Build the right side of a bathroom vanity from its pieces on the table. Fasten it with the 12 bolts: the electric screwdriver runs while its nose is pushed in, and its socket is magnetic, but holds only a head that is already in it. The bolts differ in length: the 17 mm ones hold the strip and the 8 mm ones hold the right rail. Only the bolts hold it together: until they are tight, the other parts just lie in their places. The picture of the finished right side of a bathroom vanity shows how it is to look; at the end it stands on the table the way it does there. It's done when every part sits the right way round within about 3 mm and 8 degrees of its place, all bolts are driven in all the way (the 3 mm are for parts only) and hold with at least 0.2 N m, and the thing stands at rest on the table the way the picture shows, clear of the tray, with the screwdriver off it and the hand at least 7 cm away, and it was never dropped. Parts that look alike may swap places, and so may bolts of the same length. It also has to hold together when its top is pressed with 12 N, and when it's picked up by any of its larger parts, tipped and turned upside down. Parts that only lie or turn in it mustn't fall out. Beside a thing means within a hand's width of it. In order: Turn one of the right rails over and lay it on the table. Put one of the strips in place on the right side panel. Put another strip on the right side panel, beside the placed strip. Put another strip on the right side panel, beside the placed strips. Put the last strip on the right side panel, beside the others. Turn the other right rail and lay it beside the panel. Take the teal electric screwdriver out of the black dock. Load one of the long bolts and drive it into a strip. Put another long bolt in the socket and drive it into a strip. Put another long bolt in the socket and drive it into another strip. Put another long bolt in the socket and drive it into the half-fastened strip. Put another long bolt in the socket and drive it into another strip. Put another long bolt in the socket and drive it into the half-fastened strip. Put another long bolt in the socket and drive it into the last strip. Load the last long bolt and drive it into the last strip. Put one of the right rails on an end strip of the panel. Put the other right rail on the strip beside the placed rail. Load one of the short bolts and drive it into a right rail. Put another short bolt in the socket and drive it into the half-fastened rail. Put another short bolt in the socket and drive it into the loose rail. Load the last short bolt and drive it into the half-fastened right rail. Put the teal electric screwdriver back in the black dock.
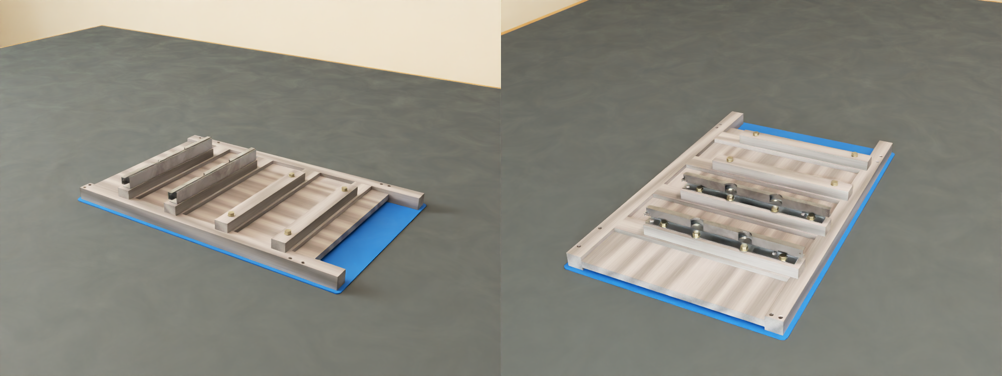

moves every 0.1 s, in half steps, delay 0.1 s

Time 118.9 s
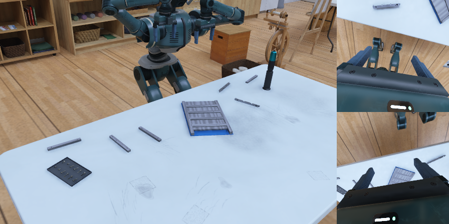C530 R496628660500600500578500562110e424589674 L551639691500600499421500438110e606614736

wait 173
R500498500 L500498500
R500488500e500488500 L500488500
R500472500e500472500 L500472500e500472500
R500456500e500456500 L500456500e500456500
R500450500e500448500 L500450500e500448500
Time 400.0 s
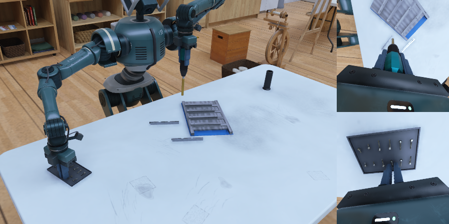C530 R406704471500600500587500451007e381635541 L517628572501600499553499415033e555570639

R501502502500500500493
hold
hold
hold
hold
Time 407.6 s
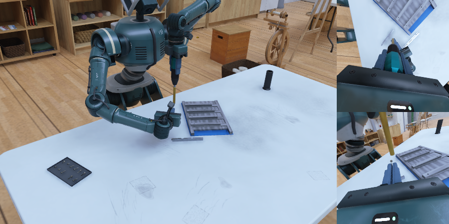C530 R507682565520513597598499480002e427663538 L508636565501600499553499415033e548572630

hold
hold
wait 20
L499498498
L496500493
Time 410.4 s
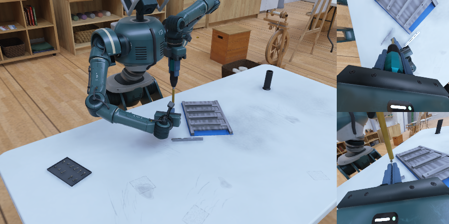C530 R507683565520513597598499480002e427663538 L506637564501600499552499415033e547573628

L496504498
L498504501
hold
hold
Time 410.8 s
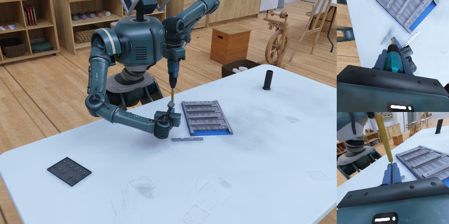C530 R507683565520513597598499480002e427662538 L506638563501600499552499415033e547574627

L500500500
hold
hold
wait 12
L499500503500510500500
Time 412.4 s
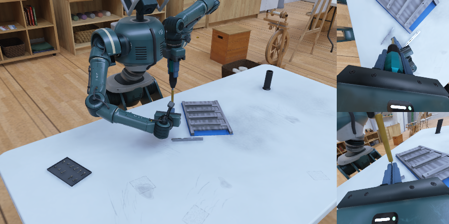C530 R507683565520513597598499480002e427662538 L506638563501600499553499415033e547574627

L500500504500524500500
L502500503500536500500
R500498500503500501500 L503500498500538500500e507508496
L501500497500538500500
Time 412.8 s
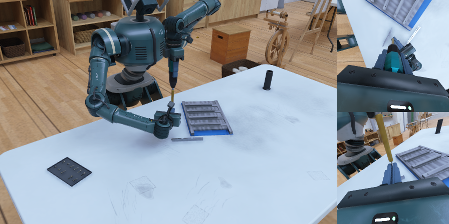C530 R507682565520513597598499480002e427662538 L506638564500600499535499406033e548575627

L498500497500538500500
L495500499500540500500
L495500503500540500500
L499500505500538500500
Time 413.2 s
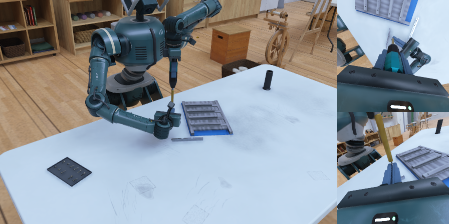C530 R507682565520512597598499480002e427663538 L505638564501600499507499400033e549577626

L504500507500538500500
L505502504500538500500
L503500498500538500500e505508497
L501498497500538500500
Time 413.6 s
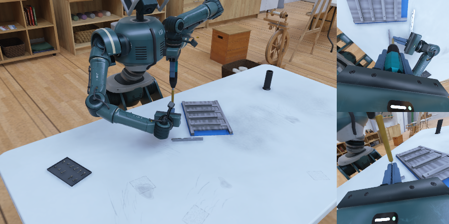C530 R507682565520512597598499480001e427663538 L506638565501600499479499402033e552579626

L499498498500538500500
L498500501500538500500
L498500501500538500500
L498500501500538500500
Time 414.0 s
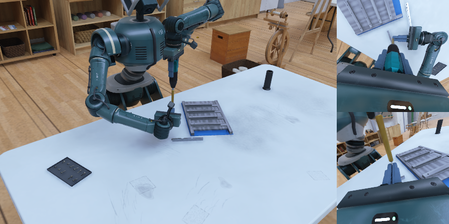C530 R507682565520512597598499480001e427663538 L505638565501600500452500412033e552581625

L500500500500538500500
L500500500501538502500e506506499
L500500500501538502500
L500500500500538500500
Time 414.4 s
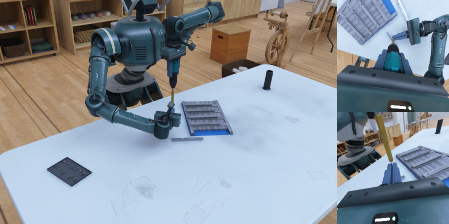C530 R507682565520512597598499480002e427662538 L506638565501600500429500429033e554583624

L500500500500540500500
L501500502498540501500
L501500502498538501500
L500500500500538500500
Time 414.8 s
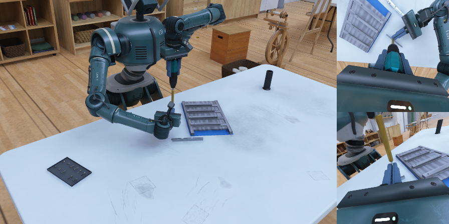C530 R507682565520512597598499480002e427662538 L506638566500600499412500453033e555585623

L499502498500538500500
L500502500500526500500
L500500500500506500500
L498498501500494500500
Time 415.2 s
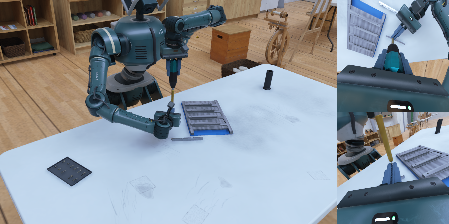C530 R507683565520512597598499480002e427662538 L506638566500600500404500473033e556588622

L498498501
hold
L500498500
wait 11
L500496500
hold
L501496502
L499496503
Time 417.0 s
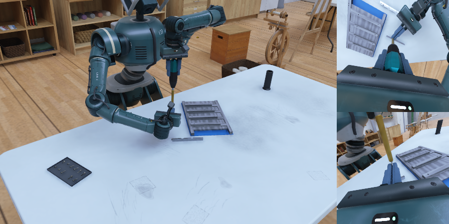C530 R507682565520512597598499480002e427662538 L506638566501600500405500470033e556587622

hold
hold
hold
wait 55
L499494498
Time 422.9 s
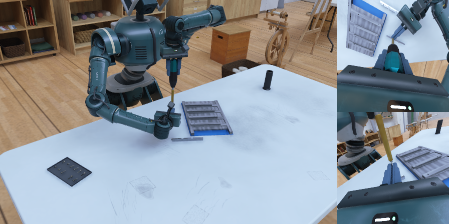C530 R507682565520512597598499480002e427662538 L506638566500600500405500470033e556587622

L499492498
L500492500
L500494500
L502494496
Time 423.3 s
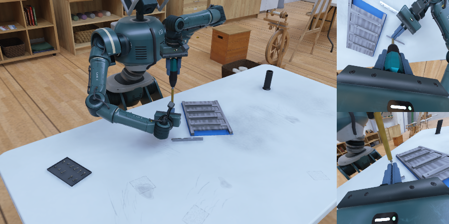C530 R507682565520512597598499480002e427662538 L506637566500600500405500470033e555587622

L501494490
L503496489e492496498
L504498491
R500500500
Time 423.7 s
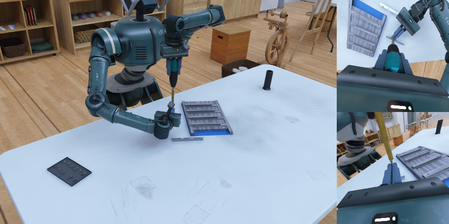C530 R507682565520512597598499480002e427663538 L506636564501600500405500470033e554587622

hold
L500498500
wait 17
L499498503
L497500507
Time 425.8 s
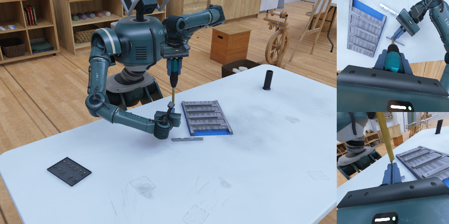C530 R507682565520512597598499480002e427663538 L507636564501600500405500470033e554587622

L496502509
L496502509
L498502508
L499502505
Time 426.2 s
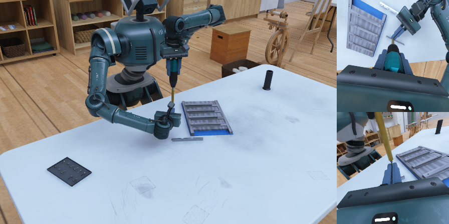C530 R507682565520512597598499480002e427663538 L506637566501600500405500470033e555587622

L499502503
L500502500
L498502501500492500500
L499500503500478500500
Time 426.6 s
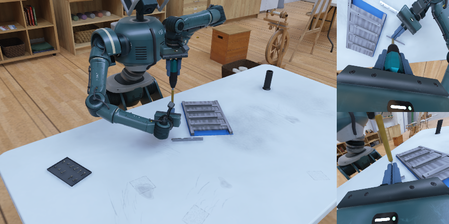C530 R507682565520512597598499480002e427663538 L506638566500600500405500470033e555587623

R500498500499500498500 L498498504500466500500
L497498502501462502500
L496498498501462502500
L499500494501462502500e491488501
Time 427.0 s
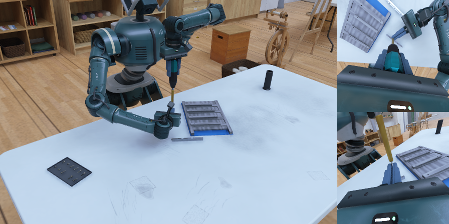C530 R507682565520512597598499480002e427663538 L506638566501600499415500447033e555586623

L501500495501460502500
L504500500498460501500
L503500505498462501500
L500498504498462501500
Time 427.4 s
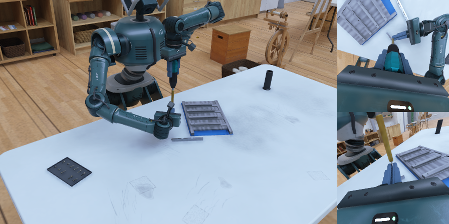C530 R507682565520513597598499480002e427662538 L506638565500600499436500423033e554583624

L497500502500462500500
L495500499500462500500
L496500498500462500500
L499500498501462502500
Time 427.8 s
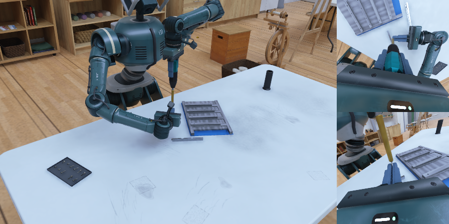C530 R507682565520513597598499480002e427662538 L505638565501600499457500410033e553581625

L502500499499462503500e492488507
L500498500498462501500
L497498499500462500500
L497498499500462500500
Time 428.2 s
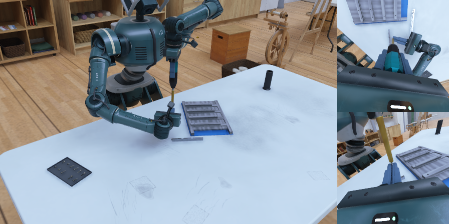C530 R507682565520512597598499480001e427663538 L505638565501600499485500401033e551579626

L499498498498460501500
L500498500498460501500
L500498500498462501500
L499498498500462500500
